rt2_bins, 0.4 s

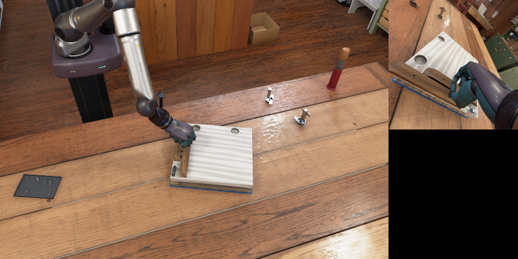R 548 329 81, 2 5 -100, 39 92 5, 0, tips 18 41 106, 19 53 107, 7 44 68, -10 42 61, -21 40 55. Base. Camera 1367 98 1087, -64 21 -74, 30 95 1

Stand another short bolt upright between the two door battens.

0 128 127 119 127 128 128 255 128 128 128 128 128 128 128 128 128 128 128 128 128 128 128 128 128 128
